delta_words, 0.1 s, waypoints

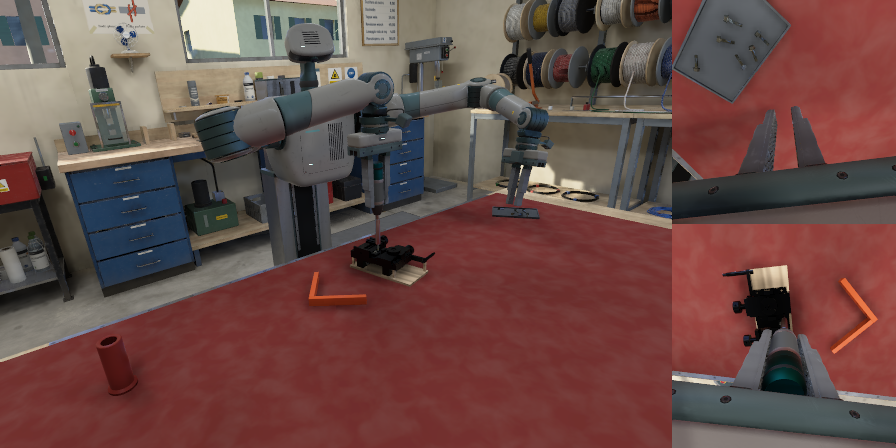R 81 281 907, -1 100 0, -83 0 -56, 34. L 551 406 1200, -20 97 -16, 45 -5 -89, 21. Base. Camera 481, -2 35 94, 100 7 0

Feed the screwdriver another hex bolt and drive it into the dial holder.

R up 1 tipaway 0 close 34 L right 20 down 3 away 21 tipaway 5 ccw 15 tipright 1 B500500500
